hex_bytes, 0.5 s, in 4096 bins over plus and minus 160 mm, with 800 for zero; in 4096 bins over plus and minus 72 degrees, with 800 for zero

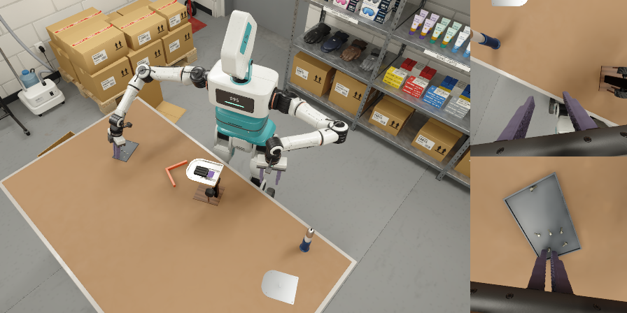R -695 1597 1249, -22 96 -17, 62 0 -79, 10. L 162 1359 912, 0 100 0, -99 0 15, 62. Base. Camera 1615, 0 79 61, 100 0 0

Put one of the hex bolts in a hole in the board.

7FC80780E8078067FFF2080080080080080080083B800800800
